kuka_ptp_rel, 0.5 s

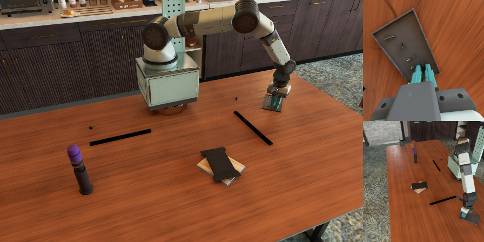R joints -55 70 22 77 -33 39 -35, 220 497 775, 0 0 -100, 83 56 0, 12. Camera 1099 -329 1505, -76 28 -59, 35 94 -1

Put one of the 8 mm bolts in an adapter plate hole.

PTP_REL {A1 0.11, A2 -0.64, A3 0.16, A4 0.38, A5 0.12, A6 0.29, A7 -0.03}
GRIP(0.0)
